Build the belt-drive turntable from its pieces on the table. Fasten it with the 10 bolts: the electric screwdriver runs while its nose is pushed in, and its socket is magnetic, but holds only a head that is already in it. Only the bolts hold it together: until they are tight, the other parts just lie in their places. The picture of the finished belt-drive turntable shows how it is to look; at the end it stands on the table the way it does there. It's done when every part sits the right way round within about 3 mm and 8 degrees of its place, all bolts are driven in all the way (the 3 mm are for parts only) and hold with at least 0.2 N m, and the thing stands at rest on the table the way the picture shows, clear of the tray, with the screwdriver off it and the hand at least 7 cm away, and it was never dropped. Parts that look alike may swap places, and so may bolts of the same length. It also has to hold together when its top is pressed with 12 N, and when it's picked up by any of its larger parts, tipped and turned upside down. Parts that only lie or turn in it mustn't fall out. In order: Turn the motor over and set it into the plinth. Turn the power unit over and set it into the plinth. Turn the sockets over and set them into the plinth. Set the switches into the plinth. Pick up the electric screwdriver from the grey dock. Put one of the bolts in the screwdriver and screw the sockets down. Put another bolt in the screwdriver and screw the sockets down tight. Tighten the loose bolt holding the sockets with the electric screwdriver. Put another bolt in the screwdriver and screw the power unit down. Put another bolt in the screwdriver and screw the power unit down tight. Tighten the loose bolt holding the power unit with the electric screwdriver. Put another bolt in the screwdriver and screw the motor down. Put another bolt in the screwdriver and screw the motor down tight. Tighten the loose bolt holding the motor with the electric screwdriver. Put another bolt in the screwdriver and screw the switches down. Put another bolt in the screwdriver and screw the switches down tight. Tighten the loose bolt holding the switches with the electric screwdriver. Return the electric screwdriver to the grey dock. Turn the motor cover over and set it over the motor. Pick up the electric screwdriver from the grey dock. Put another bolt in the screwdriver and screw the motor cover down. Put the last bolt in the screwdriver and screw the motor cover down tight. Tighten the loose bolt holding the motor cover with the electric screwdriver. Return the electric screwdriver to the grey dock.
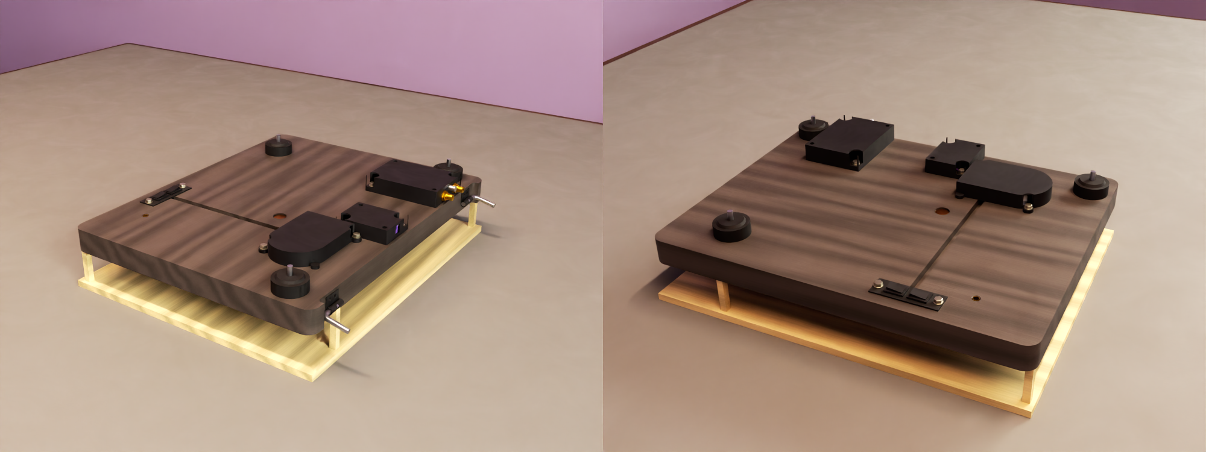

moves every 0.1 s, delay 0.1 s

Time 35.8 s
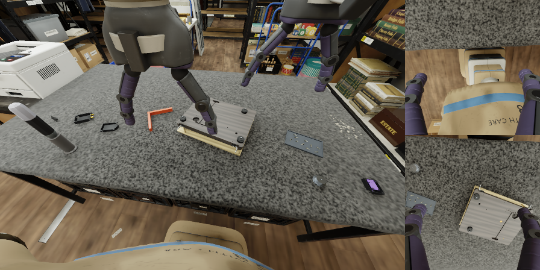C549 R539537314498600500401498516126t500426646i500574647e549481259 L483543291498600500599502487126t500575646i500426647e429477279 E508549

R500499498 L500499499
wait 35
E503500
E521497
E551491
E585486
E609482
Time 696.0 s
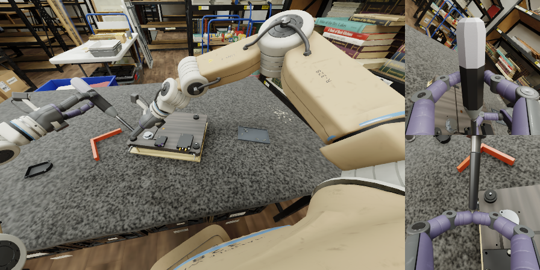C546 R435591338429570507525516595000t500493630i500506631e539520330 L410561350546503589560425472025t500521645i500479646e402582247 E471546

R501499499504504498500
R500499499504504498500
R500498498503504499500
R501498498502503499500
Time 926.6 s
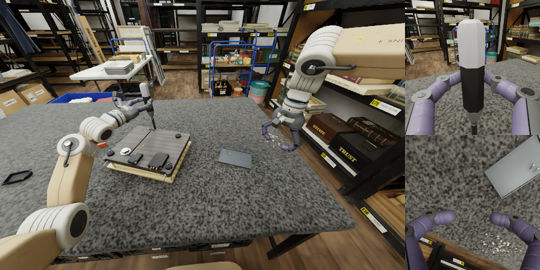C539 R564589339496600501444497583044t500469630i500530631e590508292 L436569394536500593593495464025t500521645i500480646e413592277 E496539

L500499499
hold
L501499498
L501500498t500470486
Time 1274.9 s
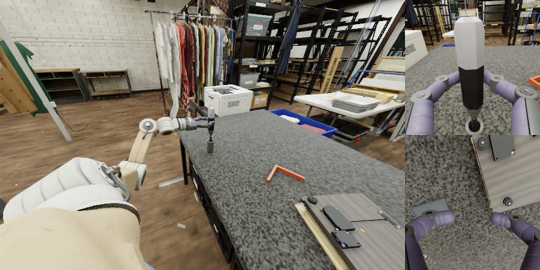C531 R625576241499600504531496595044t500470630i500530630e596502194 L509582413588510546546498411025t500520645i500479646e434594334 E548531

L500521498
L500516498500499500500
L499509499
L499504498
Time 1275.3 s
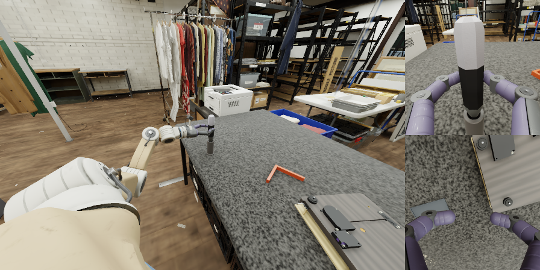C531 R625576241499600504531496595044t500470630i500530630e596502194 L510590413588510546547498412025t500520645i500479646e434597331 E548531

L500500498
hold
hold
hold
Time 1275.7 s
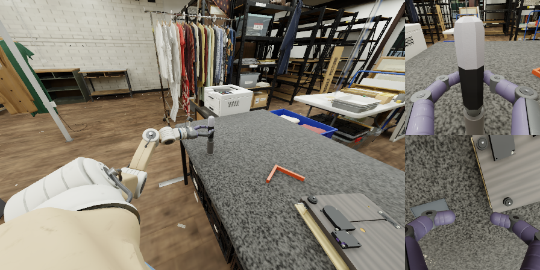C531 R625576241499600504531496595044t500470630i500530630e596502194 L509592413588510547547498412025t500520645i500479646e434598330 E548531

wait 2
L500498498
L500499498
L499500498
L499500498
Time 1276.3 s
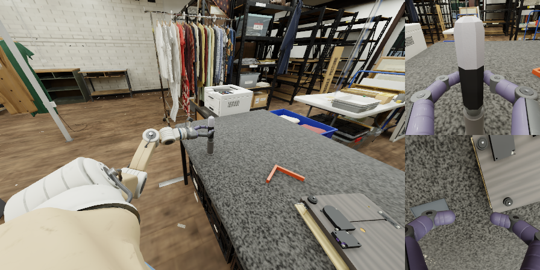C531 R625576241499600504531496595044t500470630i500530630e596502194 L509593413588510547547498412025t500520645i500479646e434598330 E548531

L500500499
L500500499
L500497498
hold
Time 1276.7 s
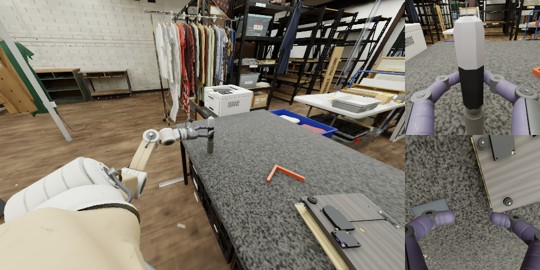C531 R625576242499600504531496595044t500470630i500530630e596502195 L509593413588510547547498412025t500520645i500479646e434598330 E548531

hold
hold
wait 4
L500498499t500483494i500527488
Lt500498500i500503500
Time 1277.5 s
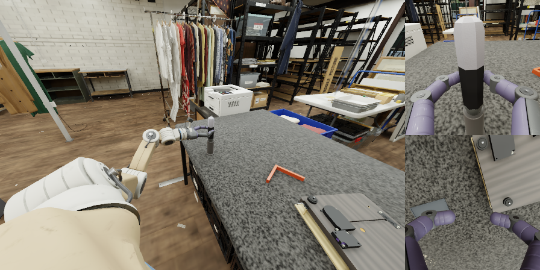C531 R625576241499600504531496595044t500470630i500530630e596502194 L509593413588510547547498412025t500520645i500479646e434598330 E548531

Lt500502500i500498500
Lt500503500i500496500
Lt500509500i500492500
Lt500518500i500483500
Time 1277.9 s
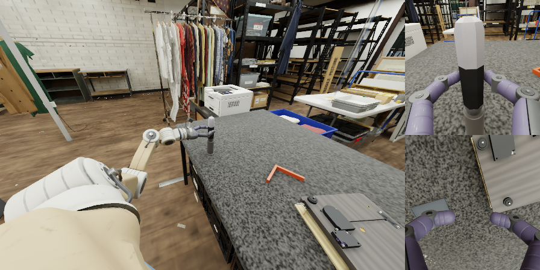C531 R625576242499600504531496595044t500470630i500530630e596502195 L509593413588510547547498412031t500523646i500476647e434598330 E548531

Lt500514500i500487500
hold
hold
hold
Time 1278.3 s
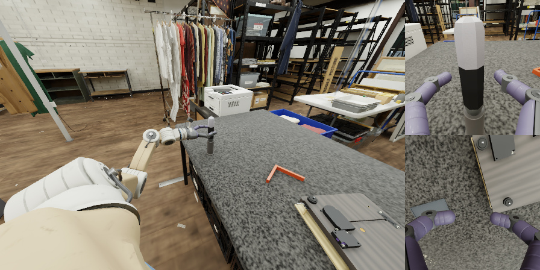C531 R625576242499600504531496595044t500470630i500530630e596502195 L509593413588510547547498412061t500539646i500462647e434598330 E548531

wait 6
L499498498
L495497496
L489497493
L484496489
L479495487
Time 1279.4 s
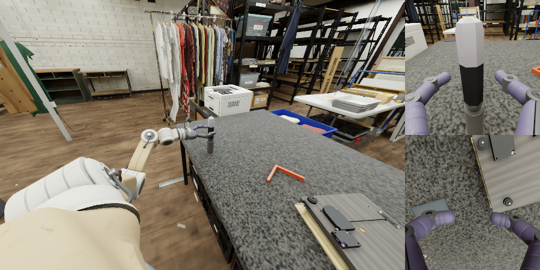C531 R625576242499600504531496595044t500470630i500530630e596502195 L507593412588510547547498412062t500540646i500461647e432599329 E548531

L472494484
L469494482
L475495485
L482496489
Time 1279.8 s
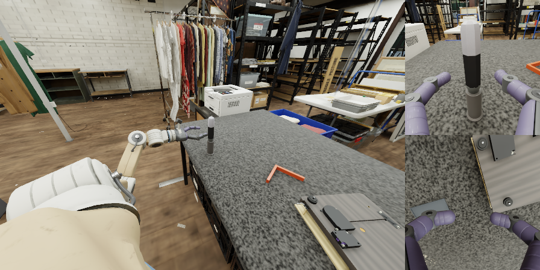C531 R625576242499600504531496595044t500470630i500530630e597502195 L495591406588510547547498412062t500540646i500461647e425600324 E548531

L491497494
hold
hold
hold
L500498499
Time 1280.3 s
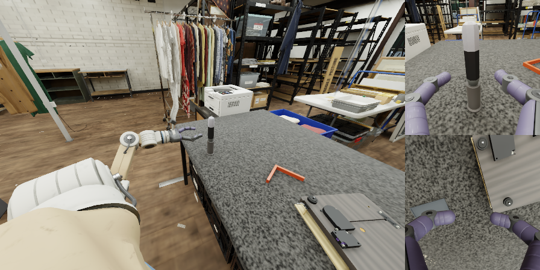C531 R625576242499600504531496595044t500470630i500530630e597502195 L491591403588510547547498412062t500540646i500461647e422601322 E548531

E499500
E487503
E463507
E430513
E399519
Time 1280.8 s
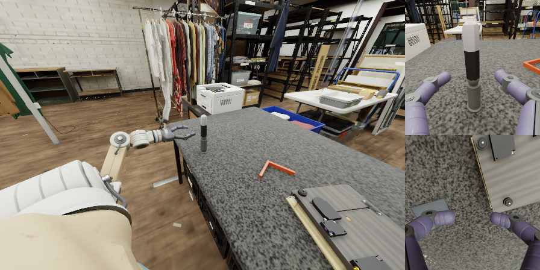C532 R624576253498600504522496597044t500470630i500530630e599501204 L475590402583510554555498416062t500540646i500461647e414600315 E543532

E374524
E360527
E358527
E371524
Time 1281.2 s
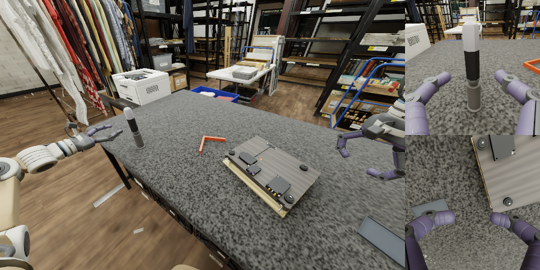C538 R593574316496600503469496595044t500470630i500530630e597499261 L389588367543510590590498457062t500540646i500461647e381598261 E512538

E395520
E426514
hold
hold
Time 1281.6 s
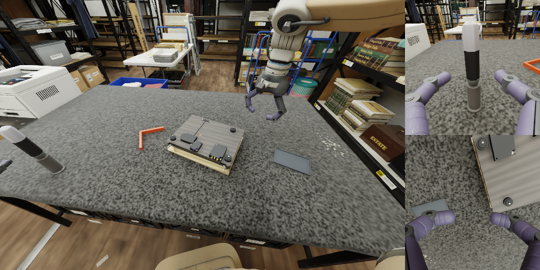C543 R546572350495600501431496572044t500470630i500530630e573497302 L340587309501510599600498499062t500540646i500461647e379596209 E486543

hold
hold
hold
hold
